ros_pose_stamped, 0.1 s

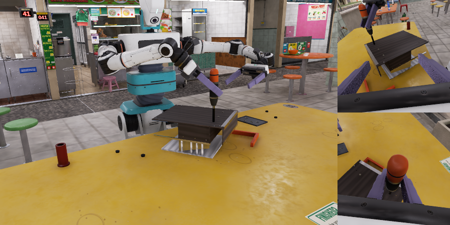R 674 35 264, 33 66 -68, 89 -45 0, 34. L 485 286 239, 20 -91 -36, -98 -21 0, 128. Base. Camera 1543 -577 500, -87 40 -29, 42 91 -4
right_pose: {position: {x: 0.6741, y: 0.0345, z: 0.2644}, orientation: {x: -0.780, y: -0.480, z: -0.343, w: 0.210}}
right_gripper: {position: 0.0340}
left_pose: {position: {x: 0.4854, y: 0.2858, z: 0.2389}, orientation: {x: 0.641, y: -0.518, z: 0.440, w: 0.356}}
left_gripper: {position: 0.1278}
base: {forward: 0.0000, left: 0.0000, turn_left: 0.000}

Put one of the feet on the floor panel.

right_pose: {position: {x: 0.6739, y: 0.0337, z: 0.2646}, orientation: {x: -0.776, y: -0.488, z: -0.338, w: 0.211}}
right_gripper: {position: 0.0000}
left_pose: {position: {x: 0.4860, y: 0.2857, z: 0.2382}, orientation: {x: 0.641, y: -0.518, z: 0.440, w: 0.356}}
